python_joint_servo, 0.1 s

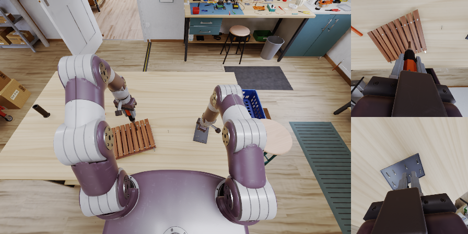R joints -3 63 24 82 -1 -7 -62, 516 -161 843, 30 2 -95, 87 -40 27, 12. L joints 11 31 26 88 1 35 -22, 472 261 1039, -2 -1 -100, -20 -98 1, 31. Torso joints 850. Base. Camera 15 2 1713, 55 1 -83, 2 -100 0
right.servo_j([-0.061, 1.102, 0.423, 1.430, -0.025, -0.125, -1.076])
right.gripper.move(0.012)
left.servo_j([0.183, 0.543, 0.454, 1.536, 0.013, 0.612, -0.393])
left.gripper.move(0.031)
torso.move(0.850)
base.move(0.000, 0.000, 0.000)

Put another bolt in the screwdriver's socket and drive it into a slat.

right.servo_j([-0.026, 1.166, 0.313, 1.321, 0.008, 0.225, -1.305])
left.servo_j([0.287, 0.597, 0.441, 1.478, 0.003, 0.619, -0.339])
left.gripper.move(0.000)
